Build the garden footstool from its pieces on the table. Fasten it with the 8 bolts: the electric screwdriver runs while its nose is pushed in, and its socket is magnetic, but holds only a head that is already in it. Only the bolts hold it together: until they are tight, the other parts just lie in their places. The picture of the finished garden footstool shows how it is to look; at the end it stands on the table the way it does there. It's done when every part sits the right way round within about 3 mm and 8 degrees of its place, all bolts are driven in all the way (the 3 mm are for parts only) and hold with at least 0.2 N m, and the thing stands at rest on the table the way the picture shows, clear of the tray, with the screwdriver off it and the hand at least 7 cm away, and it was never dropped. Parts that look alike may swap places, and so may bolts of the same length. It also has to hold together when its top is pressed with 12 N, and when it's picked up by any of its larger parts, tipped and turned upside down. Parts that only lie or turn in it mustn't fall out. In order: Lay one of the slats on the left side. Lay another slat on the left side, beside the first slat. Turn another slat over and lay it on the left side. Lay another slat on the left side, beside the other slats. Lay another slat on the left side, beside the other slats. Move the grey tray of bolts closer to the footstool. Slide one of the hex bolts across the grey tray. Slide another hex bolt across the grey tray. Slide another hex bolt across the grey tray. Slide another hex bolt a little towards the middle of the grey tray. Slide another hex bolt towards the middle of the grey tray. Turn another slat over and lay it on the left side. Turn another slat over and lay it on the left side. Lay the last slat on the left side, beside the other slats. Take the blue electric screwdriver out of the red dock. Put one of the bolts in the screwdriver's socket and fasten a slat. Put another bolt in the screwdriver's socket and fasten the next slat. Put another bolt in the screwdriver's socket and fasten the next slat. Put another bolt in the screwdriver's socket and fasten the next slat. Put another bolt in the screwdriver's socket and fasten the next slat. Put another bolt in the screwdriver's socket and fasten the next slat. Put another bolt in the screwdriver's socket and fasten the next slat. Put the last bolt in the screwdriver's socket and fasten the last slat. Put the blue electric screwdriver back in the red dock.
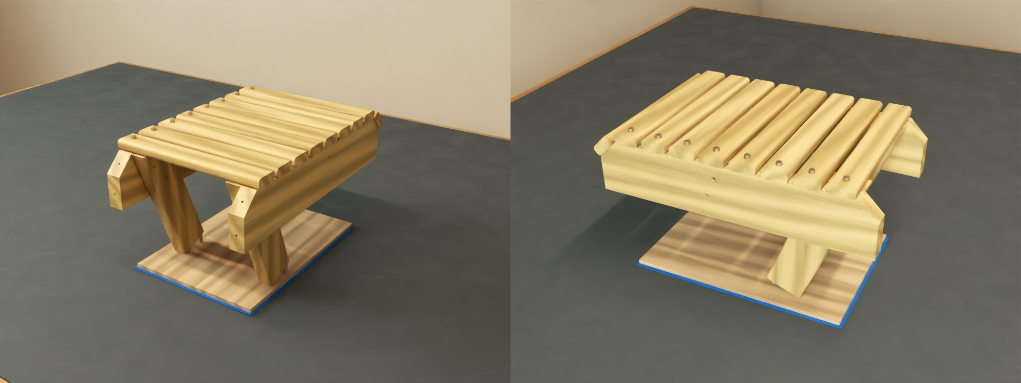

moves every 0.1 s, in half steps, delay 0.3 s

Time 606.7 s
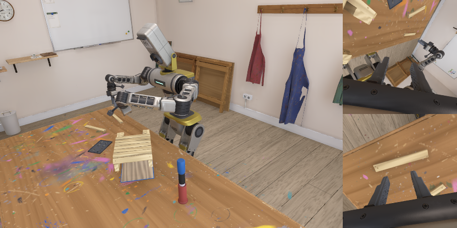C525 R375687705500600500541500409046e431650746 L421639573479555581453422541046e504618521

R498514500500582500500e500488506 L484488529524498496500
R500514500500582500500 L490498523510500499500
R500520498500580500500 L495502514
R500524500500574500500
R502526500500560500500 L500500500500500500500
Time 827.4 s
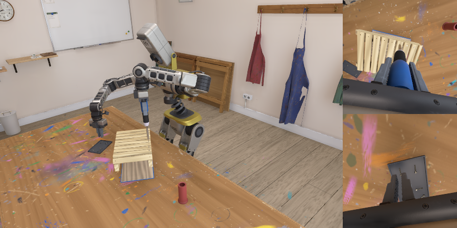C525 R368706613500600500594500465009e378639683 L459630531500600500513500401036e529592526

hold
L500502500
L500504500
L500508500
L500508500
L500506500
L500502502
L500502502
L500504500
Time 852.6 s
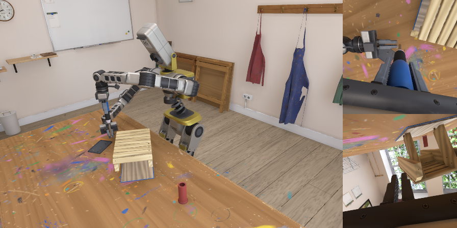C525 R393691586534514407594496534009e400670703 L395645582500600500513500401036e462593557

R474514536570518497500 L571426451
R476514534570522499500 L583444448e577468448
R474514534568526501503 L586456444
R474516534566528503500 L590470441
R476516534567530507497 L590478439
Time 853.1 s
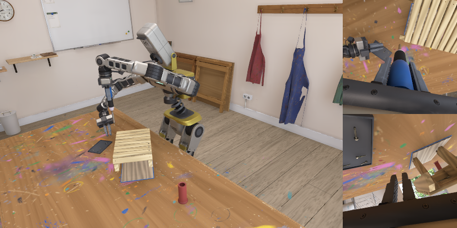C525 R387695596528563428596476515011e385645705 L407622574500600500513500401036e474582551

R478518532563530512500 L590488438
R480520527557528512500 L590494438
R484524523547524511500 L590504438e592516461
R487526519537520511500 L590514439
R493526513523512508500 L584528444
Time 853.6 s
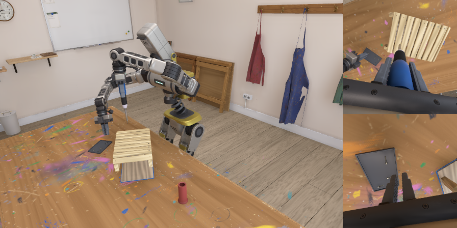C525 R380699605510596472596484477011e379637692 L431615558500600500513500401036e497580536

R496522506510504503503 L575538449
R500514502 L554548464
R500504500500500500497 L533550482
R500500500 L516540493
L506526498
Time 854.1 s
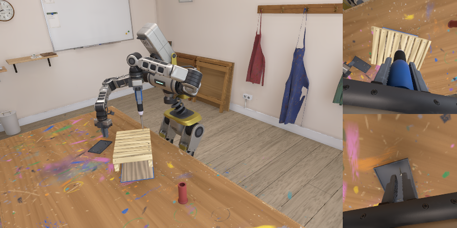C525 R377705610500600500592500460014e378637681 L453620542500600500513500401036e520588527

L502512500
hold
hold
R500500500500500500503
hold
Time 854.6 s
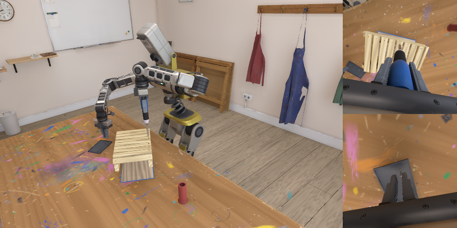C525 R377706610500600500592500460011e378638681 L458630539500600500513500401036e526594525

R500500500500500500497
R500500500500500500497
hold
hold
hold
hold
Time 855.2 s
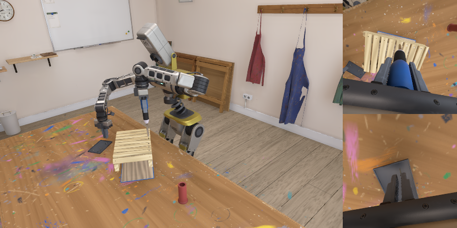C525 R377706610500600500592500460010e378638681 L458630539500600500513500401036e526594525

hold
R500500500500500500503
hold
R500500500500500500497
hold
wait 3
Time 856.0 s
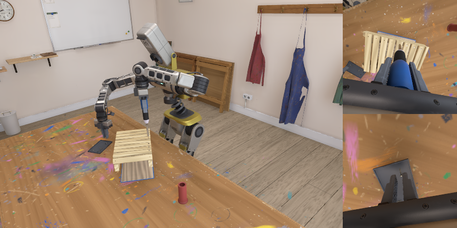C525 R377706610500600500592500460010e378638680 L458630539500600500513500401036e526594525

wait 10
L500502502
L498506502
L498508500
L500508500
L500506500
L500502502
L500502502
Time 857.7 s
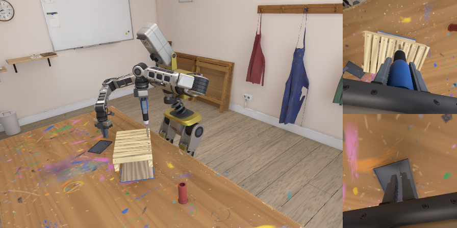C525 R377706610500600500592500460010e378638680 L458631540500600500513500401036e526594525

L500502500
L500506500
L500508500
hold
hold
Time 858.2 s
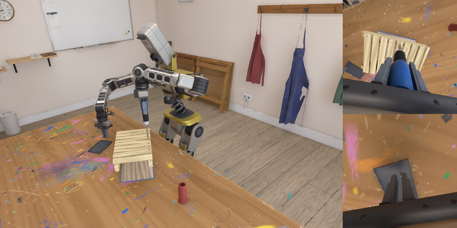C525 R377706610500600500592500460010e378638680 L458632540500600499513499401036e526595524

R500500500
hold
hold
hold
hold
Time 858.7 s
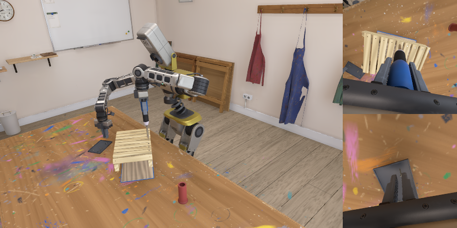C525 R377706610500600500592500460010e378638680 L458633540500600500513500401036e526595524

L500492502
L500486502e500488504
L500482500
L500482500
L500486500
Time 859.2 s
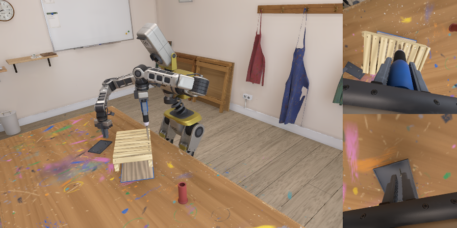C525 R377706610500600500592500460010e378638681 L458633540500600500513500401036e526595524

L500492500
L500496500
hold
hold
hold
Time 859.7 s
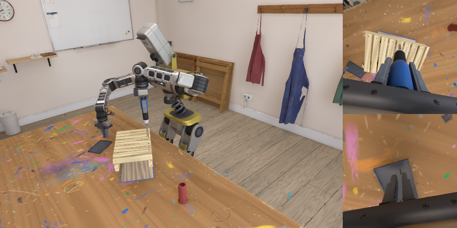C525 R377706610500600500592500460010e378638681 L458630540500600500513500401036e526593525

hold
hold
hold
hold
hold
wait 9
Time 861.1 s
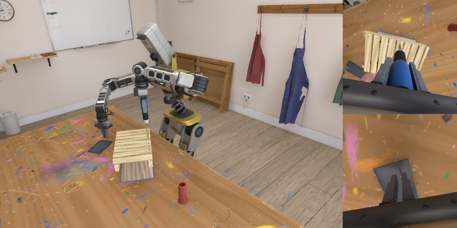C525 R377706610500600500592500460010e378638680 L458630540500600500513500401036e526593525

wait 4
L500500500
L500502500
L500504500
L502506502
L502508502
L500504500
L500502500
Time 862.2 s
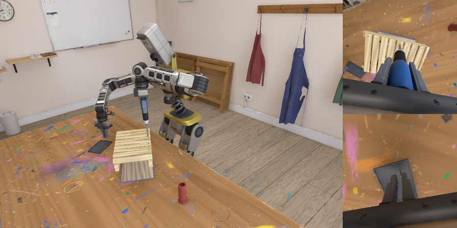C525 R377706610500600500592500460010e378638681 L458631540500600500513500401036e526593525

L498502500
L500504500
L500504500
L500504500
hold
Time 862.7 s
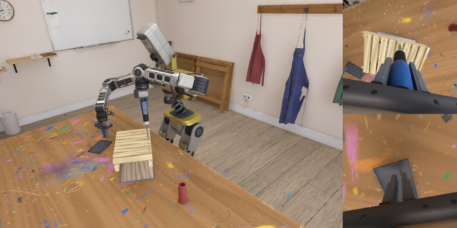C525 R377706610500600500592500460010e378638680 L458632540500600500513500401036e526594525

hold
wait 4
L500500502
L500504502
L502506500
L502504500
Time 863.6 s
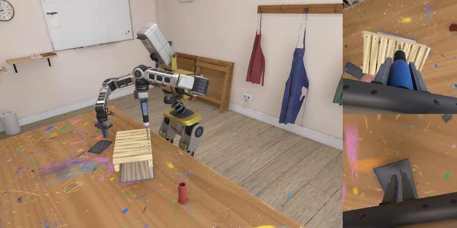C525 R377706610500600500592500460010e378638680 L458634540500600500513500401036e526595524

L500502500
L500502500
L500504500
L500504500
L500506500
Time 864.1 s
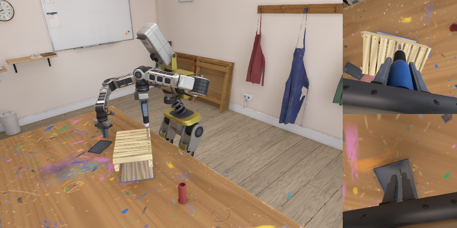C525 R377706610500600500592500460010e378638680 L458635540500600500513500401036e526595524

hold
L500506500
L502506500
hold
L500506500
L500508500
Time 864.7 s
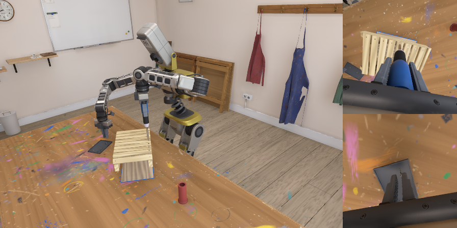C525 R377706610500600500592500460010e378638681 L458636540500600500513500401036e526595524

hold
hold
hold
hold
hold
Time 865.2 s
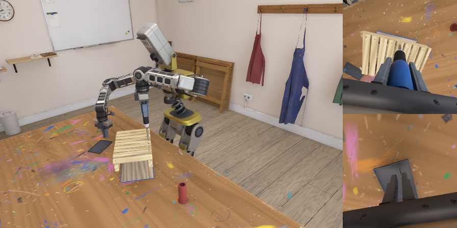C525 R377706610500600500592500460010e378638680 L458636540500600499513500401036e527596524

Le478566479
hold
hold
L502506498
hold
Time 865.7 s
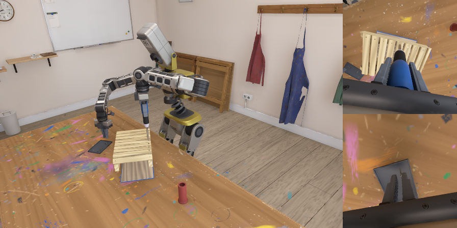C525 R377706610500600500592500460010e378638680 L458636540500600499513499401036e525599523

L500508500
L500508500
L500508500
L500508500
L500510500
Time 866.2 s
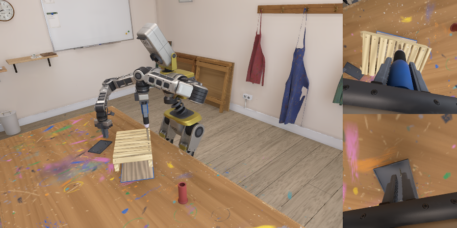C525 R377706610500600500592500460010e378638681 L458636540500600500513500401036e524604521

hold
hold
hold
L502508500
L502510500
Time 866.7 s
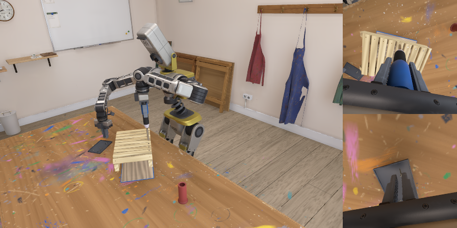C525 R377706610500600500592500460010e378638681 L458637540500600500513500401036e524604521

hold
hold
hold
L500510500
R500502500
